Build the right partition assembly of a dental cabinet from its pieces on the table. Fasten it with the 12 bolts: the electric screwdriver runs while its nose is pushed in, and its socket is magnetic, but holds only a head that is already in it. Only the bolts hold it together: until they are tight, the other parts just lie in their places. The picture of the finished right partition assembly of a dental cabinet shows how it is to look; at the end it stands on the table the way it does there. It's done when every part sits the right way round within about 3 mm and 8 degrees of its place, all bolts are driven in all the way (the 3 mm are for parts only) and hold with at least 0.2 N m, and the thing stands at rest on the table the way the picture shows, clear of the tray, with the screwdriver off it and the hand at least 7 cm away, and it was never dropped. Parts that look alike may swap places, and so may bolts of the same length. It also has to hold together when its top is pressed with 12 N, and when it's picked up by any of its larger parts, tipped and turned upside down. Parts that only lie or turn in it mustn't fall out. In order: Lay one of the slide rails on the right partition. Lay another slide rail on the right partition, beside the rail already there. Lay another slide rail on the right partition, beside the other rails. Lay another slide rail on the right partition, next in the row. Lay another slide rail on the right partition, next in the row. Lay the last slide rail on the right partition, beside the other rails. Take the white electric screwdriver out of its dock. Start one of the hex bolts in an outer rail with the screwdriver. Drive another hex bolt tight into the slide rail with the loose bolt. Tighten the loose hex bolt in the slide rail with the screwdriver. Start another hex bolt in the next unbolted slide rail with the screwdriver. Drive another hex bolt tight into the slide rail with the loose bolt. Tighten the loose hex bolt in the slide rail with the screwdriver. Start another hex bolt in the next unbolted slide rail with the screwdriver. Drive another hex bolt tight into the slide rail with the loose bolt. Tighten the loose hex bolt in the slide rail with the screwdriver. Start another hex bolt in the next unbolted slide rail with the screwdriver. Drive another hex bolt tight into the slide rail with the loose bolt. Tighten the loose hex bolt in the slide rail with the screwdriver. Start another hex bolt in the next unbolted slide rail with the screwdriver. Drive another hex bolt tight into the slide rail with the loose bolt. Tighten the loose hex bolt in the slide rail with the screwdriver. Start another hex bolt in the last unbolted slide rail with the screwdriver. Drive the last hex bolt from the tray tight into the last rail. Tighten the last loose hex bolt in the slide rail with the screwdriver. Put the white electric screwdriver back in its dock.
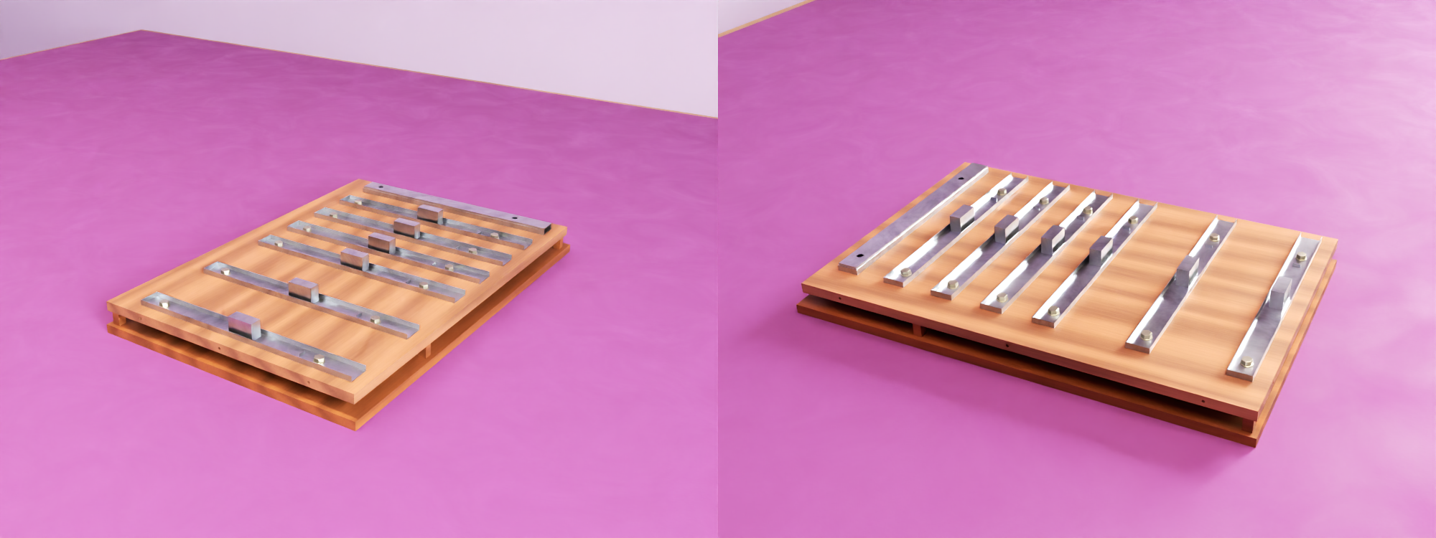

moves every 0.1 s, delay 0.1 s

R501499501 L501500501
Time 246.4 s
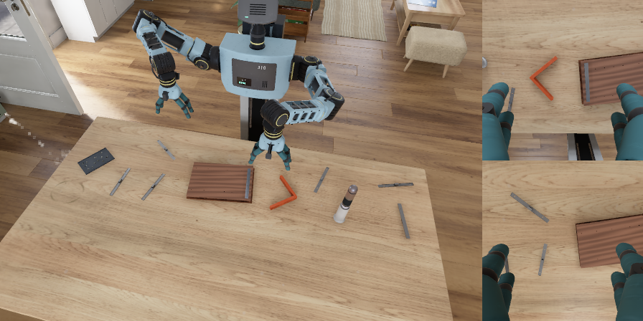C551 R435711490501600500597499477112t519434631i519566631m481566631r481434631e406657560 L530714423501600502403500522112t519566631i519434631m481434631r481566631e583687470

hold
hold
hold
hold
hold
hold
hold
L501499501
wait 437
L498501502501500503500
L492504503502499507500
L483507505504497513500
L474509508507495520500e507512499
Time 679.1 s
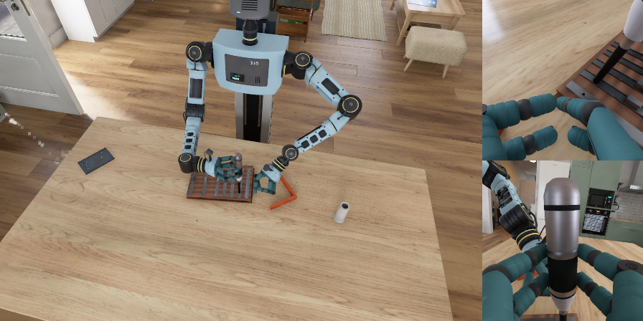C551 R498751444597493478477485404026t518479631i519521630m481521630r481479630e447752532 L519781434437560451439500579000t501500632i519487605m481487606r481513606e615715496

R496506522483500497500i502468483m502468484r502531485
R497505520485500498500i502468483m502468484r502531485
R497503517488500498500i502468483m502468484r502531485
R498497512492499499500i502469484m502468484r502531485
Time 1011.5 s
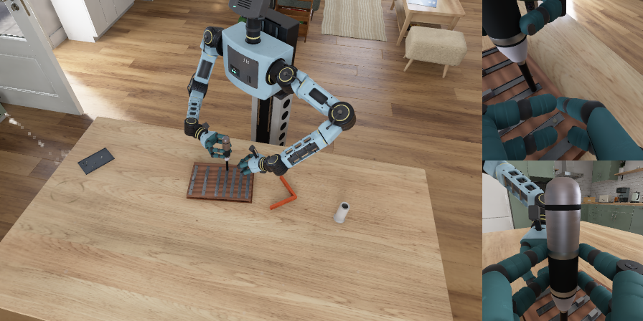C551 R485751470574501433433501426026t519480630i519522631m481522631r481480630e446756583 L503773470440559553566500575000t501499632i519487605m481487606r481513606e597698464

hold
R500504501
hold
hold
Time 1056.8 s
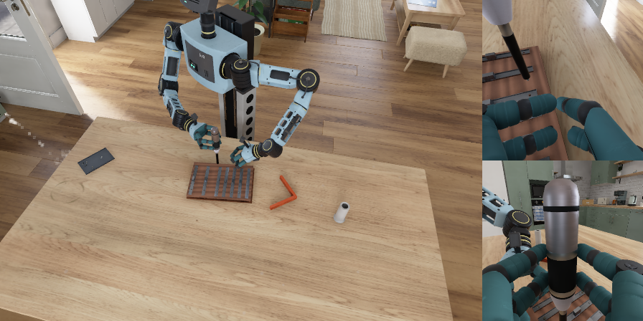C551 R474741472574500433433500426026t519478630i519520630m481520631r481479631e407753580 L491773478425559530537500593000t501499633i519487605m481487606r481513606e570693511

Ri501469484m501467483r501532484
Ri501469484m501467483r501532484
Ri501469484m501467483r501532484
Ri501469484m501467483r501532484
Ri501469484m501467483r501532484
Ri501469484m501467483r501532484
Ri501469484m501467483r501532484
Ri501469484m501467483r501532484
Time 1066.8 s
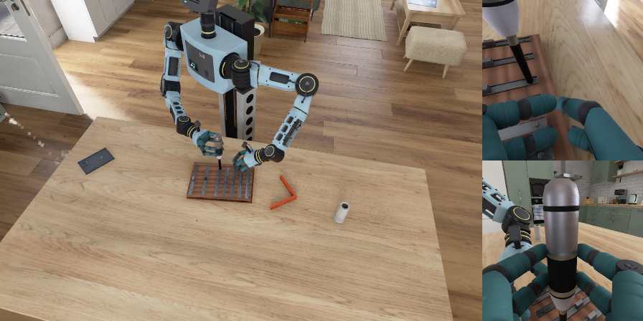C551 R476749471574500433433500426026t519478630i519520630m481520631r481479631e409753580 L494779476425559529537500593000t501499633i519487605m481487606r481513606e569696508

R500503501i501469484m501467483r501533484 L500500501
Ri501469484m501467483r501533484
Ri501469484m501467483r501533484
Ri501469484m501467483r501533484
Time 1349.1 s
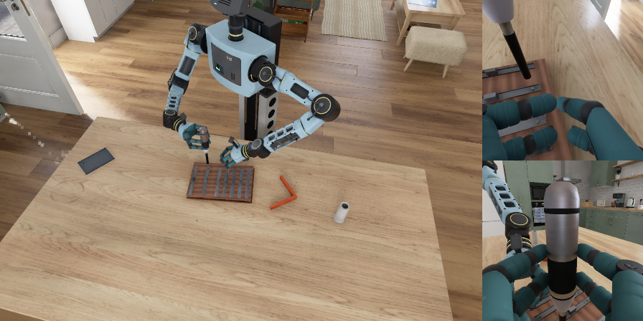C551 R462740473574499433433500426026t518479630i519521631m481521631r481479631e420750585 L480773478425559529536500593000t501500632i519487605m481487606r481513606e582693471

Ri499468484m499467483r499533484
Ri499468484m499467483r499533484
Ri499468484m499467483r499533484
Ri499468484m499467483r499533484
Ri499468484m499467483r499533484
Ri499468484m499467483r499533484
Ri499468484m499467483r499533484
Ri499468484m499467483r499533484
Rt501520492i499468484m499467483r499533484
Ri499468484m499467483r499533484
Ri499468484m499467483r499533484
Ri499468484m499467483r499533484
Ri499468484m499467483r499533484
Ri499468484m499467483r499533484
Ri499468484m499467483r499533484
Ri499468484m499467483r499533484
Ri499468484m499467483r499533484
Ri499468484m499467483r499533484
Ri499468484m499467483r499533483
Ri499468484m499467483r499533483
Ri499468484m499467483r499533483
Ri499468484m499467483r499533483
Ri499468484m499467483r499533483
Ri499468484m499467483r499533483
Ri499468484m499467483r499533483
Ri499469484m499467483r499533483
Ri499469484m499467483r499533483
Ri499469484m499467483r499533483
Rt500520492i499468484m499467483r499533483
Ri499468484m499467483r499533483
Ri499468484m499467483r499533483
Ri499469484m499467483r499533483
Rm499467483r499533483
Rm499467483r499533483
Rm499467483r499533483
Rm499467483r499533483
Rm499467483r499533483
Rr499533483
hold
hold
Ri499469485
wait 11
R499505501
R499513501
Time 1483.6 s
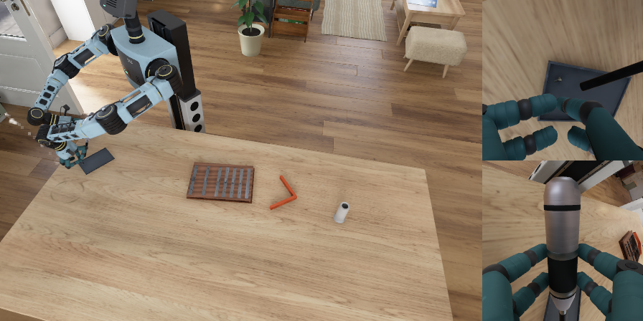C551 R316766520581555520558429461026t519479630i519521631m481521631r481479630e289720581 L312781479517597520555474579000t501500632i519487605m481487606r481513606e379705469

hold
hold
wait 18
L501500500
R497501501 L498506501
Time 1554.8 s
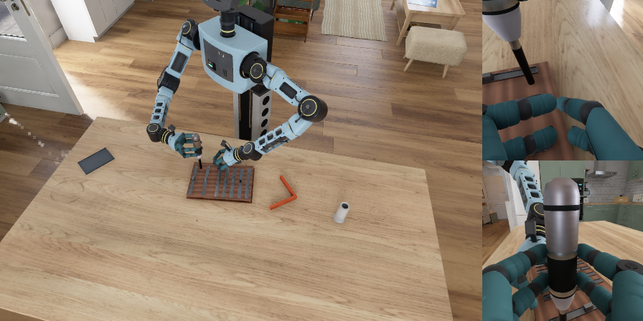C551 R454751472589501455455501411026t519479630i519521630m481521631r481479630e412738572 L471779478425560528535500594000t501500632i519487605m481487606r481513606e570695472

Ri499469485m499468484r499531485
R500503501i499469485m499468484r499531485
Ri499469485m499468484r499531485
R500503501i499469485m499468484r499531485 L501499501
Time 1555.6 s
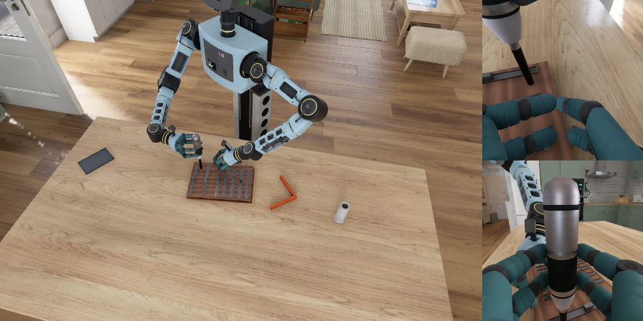C551 R454751472590500455455501410026t519479630i519521630m481521631r481479630e412738572 L471779478425560528535500594000t501500632i519487605m481487606r481513606e570695472

Ri499469485m499468484r499531485
Ri499469485m499468484r499531485
R500503502i499469485m499468484r499531485
Ri499469485m499468484r499531485
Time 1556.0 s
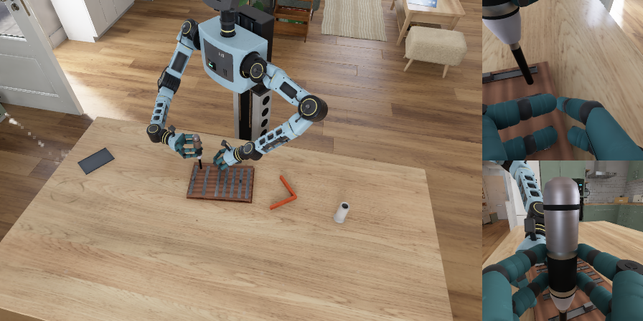C551 R454752472589500455455501411026t519479630i519521630m481521631r481479630e412738571 L471779478425560528535500594000t501500632i519487605m481487606r481513606e570695472

Ri499469485m499468484r499531485
Ri499469485m499468484r499531485
Ri499469485m499468484r499531485
R499503502i499469485m499468484r499531485
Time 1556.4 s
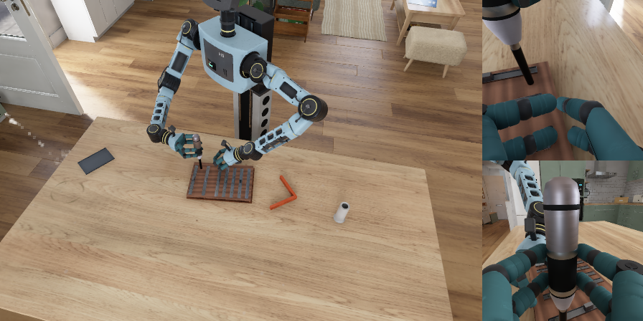C551 R454752472589500455455500411026t519479630i519521630m481521631r481479630e412739572 L471779478425560528535500594000t501500632i519487605m481487606r481513606e570695472

Ri499469485m499468484r499531485
Ri499469485m499468484r499531485
R500504501i499469485m499468484r499531485
Ri499469485m499468484r499531485
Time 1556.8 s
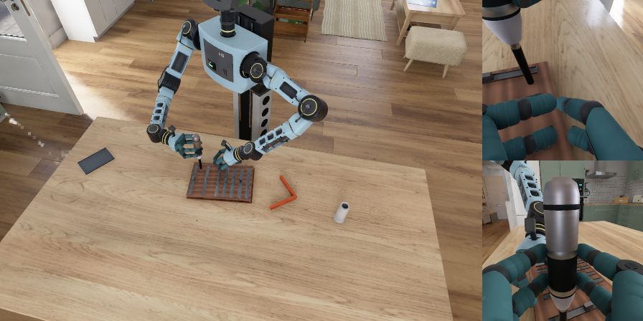C551 R454752473589500455455500411026t519479630i519521630m481521631r481479630e412739572 L471779478425560528535500594000t501500632i519487605m481487606r481513606e570695472

R500503501
hold
hold
hold
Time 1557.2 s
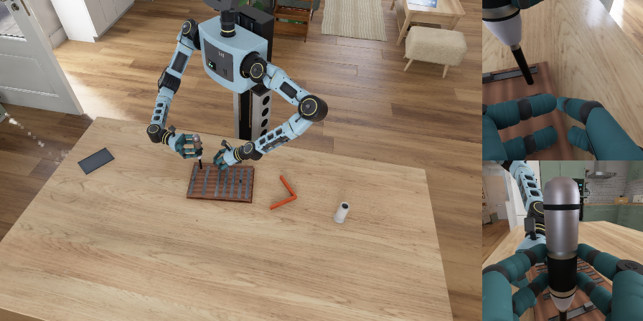C551 R454752472589500455455500411026t519479630i519521630m481521631r481479630e412738571 L471779479425560528535500594000t501500632i519487605m481487606r481513606e570695472

hold
hold
hold
hold
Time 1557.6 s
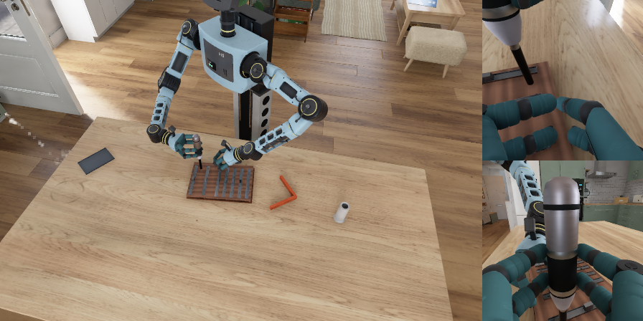C551 R454752472589500455455500411026t519479630i519521630m481521631r481479630e412738571 L471779479425560528535500594000t501500632i519487605m481487606r481513606e570695472

hold
Re549520494
hold
hold
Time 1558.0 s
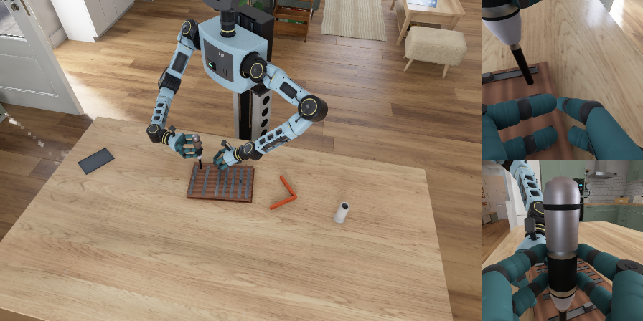C551 R454751472590500456456499410026t519479630i519521630m481521631r481478630e415740571 L471779479425560528535500594000t501500632i519487605m481487606r481513606e570695472

hold
R499503503
hold
hold
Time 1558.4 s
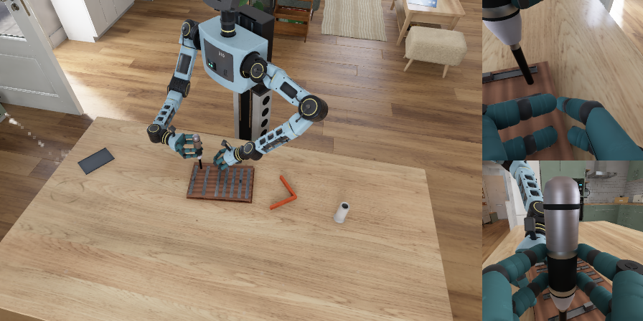C551 R454752472589500455455500411026t519479630i519521630m481521631r481479630e424744570 L471778479425560528535500594000t501500632i519487605m481487606r481513606e570695472

R501503501
R501504502
R500504502
R500503502
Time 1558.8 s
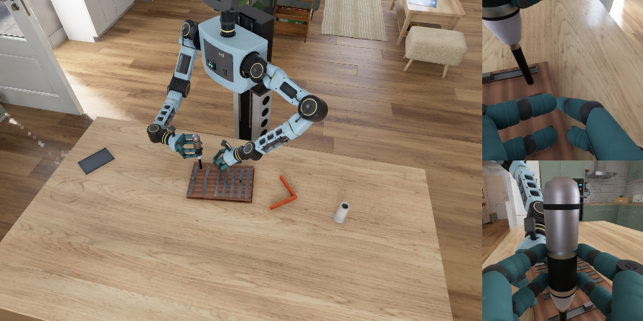C551 R454752472589500455455500411026t519479630i519521630m481521631r481479630e425744570 L471779478425560528535500594000t501500632i519487605m481487606r481513606e570695472

hold
R500503501
hold
R500504502
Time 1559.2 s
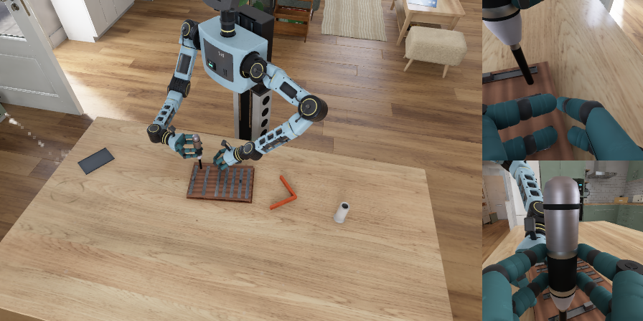C551 R454752472589500455455500411026t519479630i519521630m481521631r481479630e425744570 L471779478425560528535500594000t501500632i519487605m481487606r481513606e570695472

hold
hold
hold
hold
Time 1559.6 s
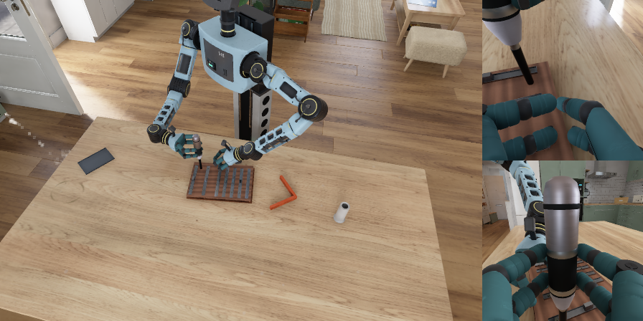C551 R454752472589500455455500411026t519479630i519521630m481521631r481479630e425744570 L471779479425560528535500594000t501500632i519487605m481487606r481513606e570695472

hold
hold
hold
hold
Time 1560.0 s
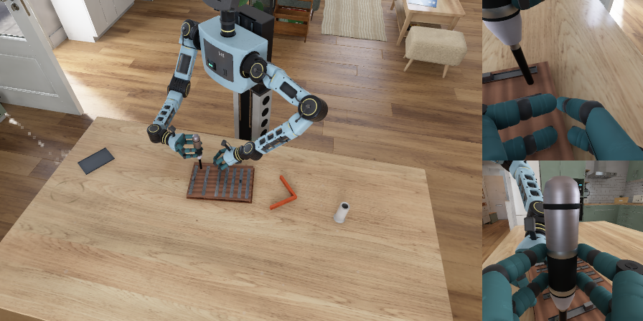C551 R454752472589500455455500411026t519479630i519521630m481521631r481479630e425744570 L471779479425560528535500594000t501500632i519487605m481487606r481513606e570695472

Re512502496
hold
R500503502
R500501501
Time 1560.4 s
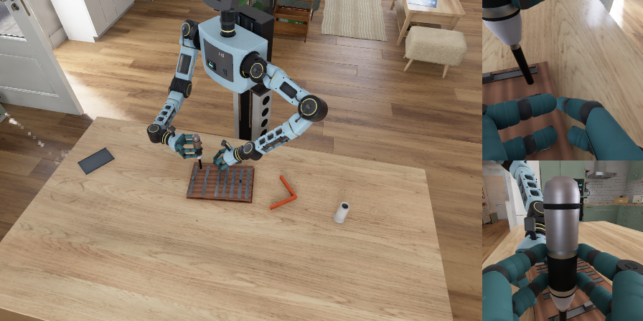C551 R454752472589500455455500411026t519479630i519521630m481521631r481479630e427744569 L471779479425560528535500594000t501500632i519487605m481487606r481513606e570695472

R500499501
R500497502
R500497502
hold
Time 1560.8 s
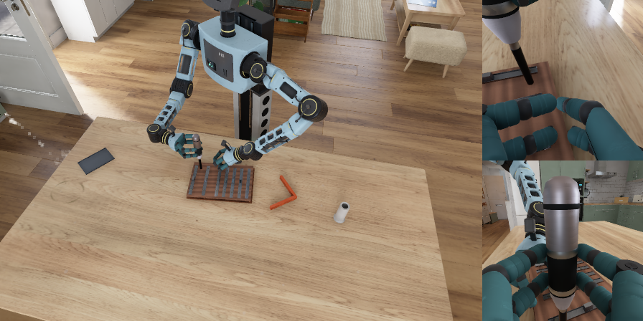C551 R454751472589501455455500411026t519479630i519521630m481521631r481479630e428744569 L471779478425560528535500594000t501500632i519487605m481487606r481513606e570695472

hold
hold
hold
hold
hold
hold
hold
hold
hold
hold
hold
hold
hold
hold
hold
hold
hold
hold
hold
hold
Rr501532484
Ri501469485
Rt499520492i501469485
Ri501469485
Ri501469485m501468484
Ri501469485m501468484
Ri501469485m501468484
Ri501469485m501468484
Ri501469485m501468484
Ri501469485
Ri501469485
hold
hold
hold
hold
hold
hold
hold
hold
hold
hold
hold
hold
hold
hold
hold
hold
hold
hold
hold
hold
hold
hold
hold
hold
hold
hold
hold
hold
hold
hold
hold
hold
hold
hold
hold
hold
hold
hold
hold
hold
hold
hold
hold
hold
hold
Rm500469485
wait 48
Rt500520492
hold
hold
hold
hold
hold
hold
hold
hold
hold
hold
hold
hold
hold
hold
hold
hold
hold
hold
hold
hold
hold
hold
R500498502 L498499502
R500496502 L495498502
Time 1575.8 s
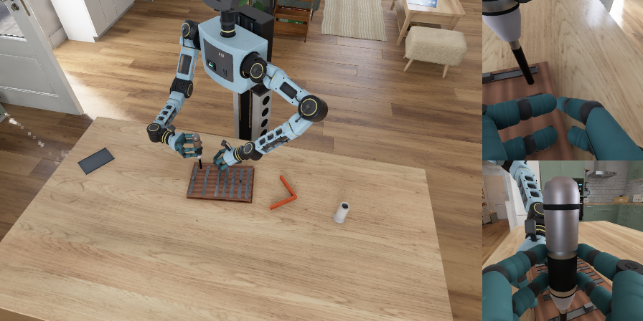C551 R454751472589501455455501411026t519479630i519521630m481521631r481479630e428744570 L471779478425560528535500594000t501500632i519487605m481487606r481513606e570695472

R500491502 L492496502
R500486501m499469485 L490495502
R497481502i499469485m499469485 L490495503
R492479503i499469485m499469485 L490495503
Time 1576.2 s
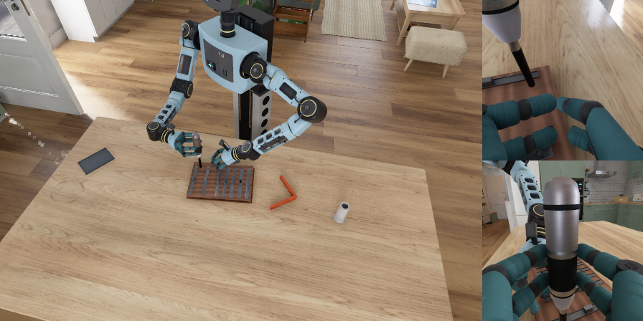C551 R454748472589501455455501411026t519479630i519521630m481521631r481479630e428745570 L469778479425560528535500594000t501500632i519487605m481487606r481513606e570696471

R487481504i499469485m499469485 L491495503
R483483504500500500500i499469485m499469485 L492495502
R486488503i499469485m499469485r499532484 L494497502
Ri499469485m499469485r499532484
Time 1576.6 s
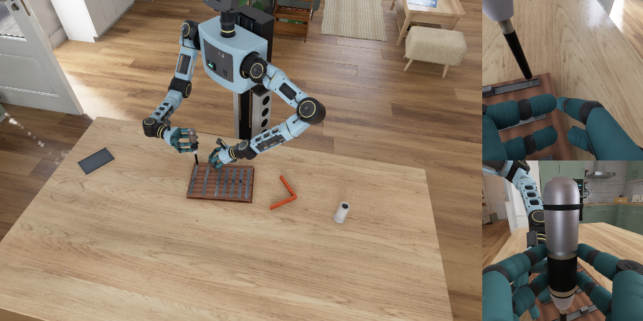C551 R449743473589501455455501411026t519479630i519521630m481521631r481479630e426744570 L466776479425560528535500594000t501500632i519487605m481487606r481513606e569697471

Ri499469485m499469485r499532484
Ri499469485m499469485r499532484 L500499501
Ri499469485m499469485r499532484
Ri499469485m499469485r499532484
Ri499469485m499469485r499532484
Ri499469485m499469485r499532484
Ri499469485m499469485r499532484
Ri499469485m499469485r499532484
Ri499469485m499469485
Ri499469485m499469485
Ri499469485m499469485
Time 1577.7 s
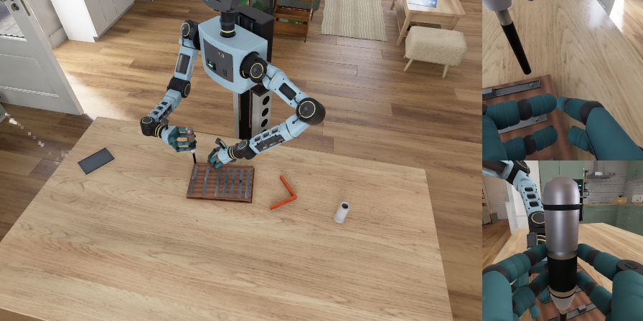C551 R448742473589501455455501411026t519479630i519521630m481521631r481479630e425744570 L465776479425560528535500594000t501500632i519487605m481487606r481513606e569697471

Ri499469485m499469485
Ri499469485m499469485
Ri499469485m499469485
Ri499469485m499469485
Ri499469485m499469485
Ri499469485m499469485
Ri499469485m499469485
Ri499469485m499469485
Ri499469485m499469485
Ri499469485m499469485
Ri499469485m499469485
Ri499469485m499469485
Ri499469485m499469485
Ri499469485m499469485
Ri499469485m499469485
Ri499469485m499469485
Ri499469485m499469485
Ri499469485m499469485
Ri499469485m499469485
Ri499469485m499469485
Ri499469485m499469485
Ri499469485m499469485r499532483
Ri499469485m499469485r499532483
Ri499469485m499469485
Ri499469485m499469485r499532484
Ri499469485m499469485r499532484
Ri499469485m499469485r499532484
Ri499469485m499469485r499532484
Ri499469485m499469485r499532484
Ri499469485m499469485r499532484
Ri499469485m499469485r499532484
Ri499469485m499469485r499532484
Ri499469485m499469485r499532484
Ri499469485m499469485r499532484
Ri499469485m499469485r499532484
Ri499469485m499469485r499532484
Ri499469485m499469485r499532484
Ri499469485m499469485r499532484
Ri499469485m499469485r499532484
Ri499469485m499469485r499532484
Ri499469485m499469485r499532484
Ri499469485m499469485r499532484
Ri499469485m499469485r499532484
Ri499469485m499469485r499532484
Ri499469485m499469485r499532484
Ri499469485m499469485r499532484
Ri499469485m499469485r499532484
Ri499469485m499469485r499532484
Ri499469485m499469485r499532484
Ri499469485m499469485r499532484
Ri499469485m499469485r499532484
Ri499469485m499469485r499532484
R500501502i499469485m499469485r499532484
R501507501i499469485m499469485r499532484
R501512501i499469485m499469485r499532484
R501513501i499469485m499469485r499532484
R501511501i499469485m499469485r499532484
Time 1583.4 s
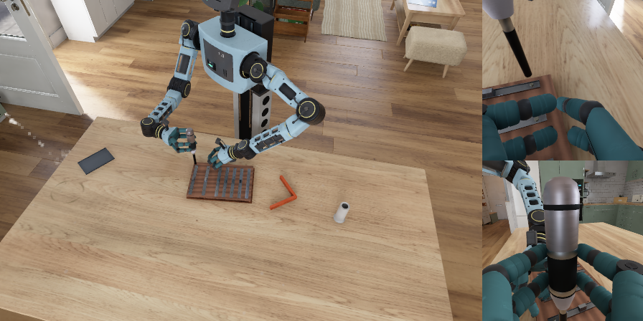C551 R448744473589501455455501411026t519479630i519521630m481521631r481479630e425744570 L465776479425560528535500594000t501500632i519487605m481487606r481513606e569697471

R500508501i499469485m499469485r499532484
R500505502i499469485m499469485r499532484
R500503502i499469485m499469485r499532484
R500502502i499469485m499469485r499532484
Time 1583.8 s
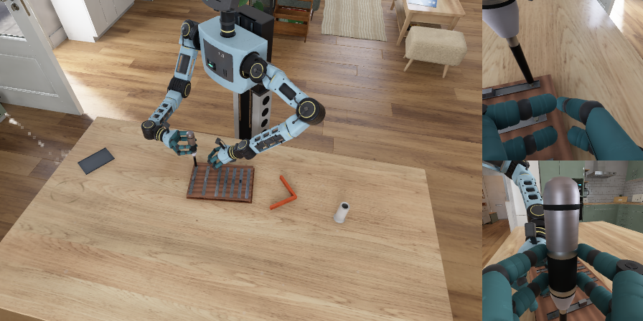C551 R448747473589501455455501411026t519479630i519521630m481521631r481479630e425743570 L465776479425560528535500594000t501500632i519487605m481487606r481513606e569697471

R500501501i499469485m499469485r499532484
R500501501i499469485m499469485r499532484
Ri499469485m499469485r499532484
Ri499469485m499469485r499532484
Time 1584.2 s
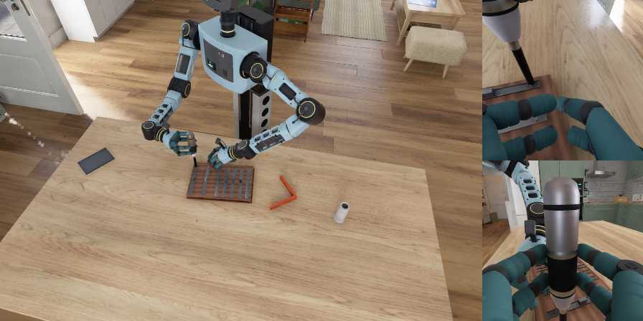C551 R448748473589501455455501411026t519479630i519521630m481521631r481479630e425743569 L465776479425560528535500594000t501500632i519487605m481487606r481513606e569697471

Ri499469485m499469485r499532484
Ri499469485m499469485r499532484
Ri499469485m499469485r499532484
Ri499469485m499469485r499532484
Ri499469485m499469485r499532484
Ri499469485m499469485r499532484
Ri499469485m499469485r499532484
Ri499469485m499469485r499532484
Ri499469485m499469486r499532484
R500499502i499469485m499469486r499532484
R500501502i499469485m499469485r499532484
R500502502i499469485m499469485r499532484
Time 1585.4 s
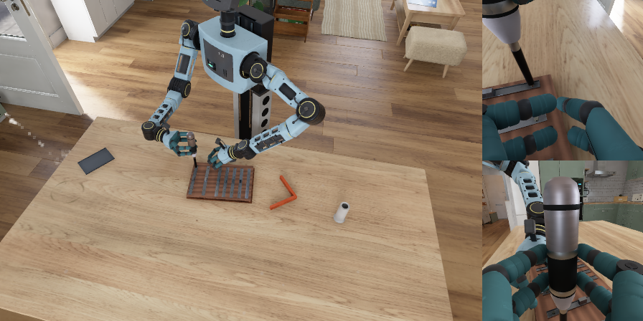C551 R448749473589501455455501411026t519479630i519521630m481521631r481479630e425743569 L465776479425560528535500594000t501500632i519487605m481487606r481513606e569697471

R500502502i499469485m499469485r499532484
R500501501i499469485m499469485r499532484
R500501501i499469485m499469485r499532484
R500502502i499469485m499469485r499532484
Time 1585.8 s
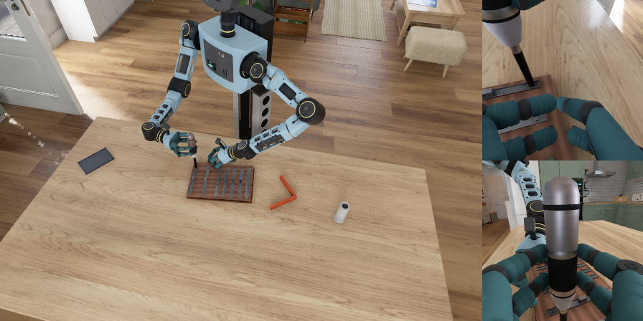C551 R448750473589501455455501411026t519479630i519521630m481521631r481479630e425743569 L465776479425560528535500594000t501500632i519487605m481487606r481513606e569697471

Ri499469485m499469485r499532484
R500503502i499469485m499469485r499532484
Ri499469485m499469485r499532484
Ri499469485m499469485r499532484
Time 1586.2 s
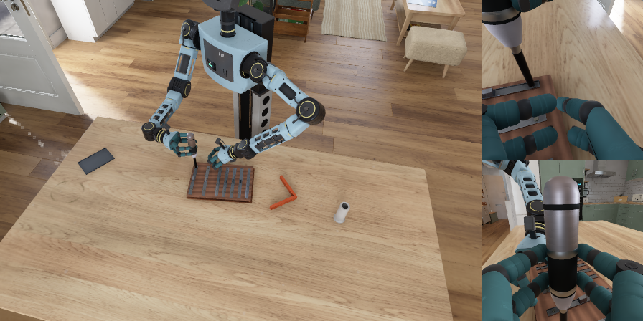C551 R448750473589501455455501411026t519479630i519521630m481521631r481479630e425743569 L465776479425560528535500594000t501500632i519487605m481487606r481513606e569697471

R500502501i499469485m499469485r499532484
Ri499469485m499469485r499532484
R500502501i499469485m499469485r499532484
Ri499469485m499469485r499532484
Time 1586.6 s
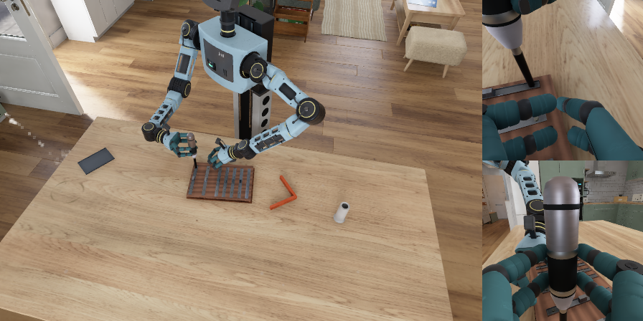C551 R448750473589501455455501411026t519479630i519521631m481521631r481479630e425743569 L465776479425560528535500594000t501500632i519487605m481487606r481513606e569697471

R500502502i499469485m499469485r499532484
R500502502i499469485m499469485r499532484
Ri499469485m499469485r499532484
R500503501i499469485m499469485r499532484
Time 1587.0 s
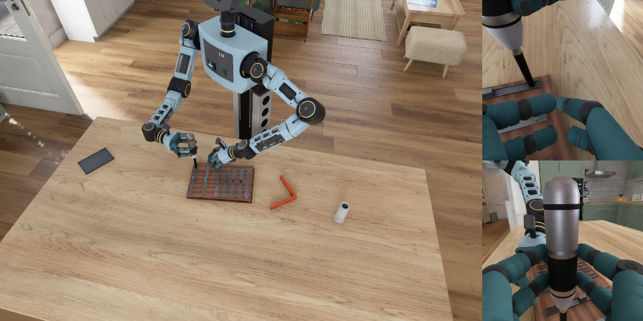C551 R448751473589501455455501411026t519479630i519521631m481521631r481479630e425743569 L465776479425560528535500594000t501500632i519487605m481487606r481513606e569697471

Ri499469485m499469485r499532484
Ri499469485m499469485r499532484
Ri499469485m499469485r499532484
R500502502i499469485m499469485r499532484
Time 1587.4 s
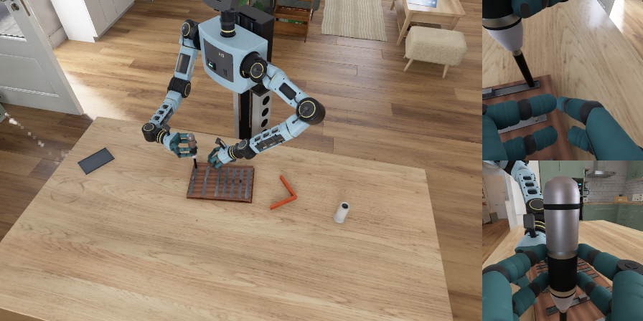C551 R448751473589501455455501411026t519479630i519521631m481521631r481479630e425743569 L465776479425560528535500594000t501500632i519487605m481487606r481513606e569697471

Ri499469485m499469485r499532484
R500503502i499469485m499469485r499532484
Ri499469485m499469485r499532484
Ri499469485m499469485r499532484
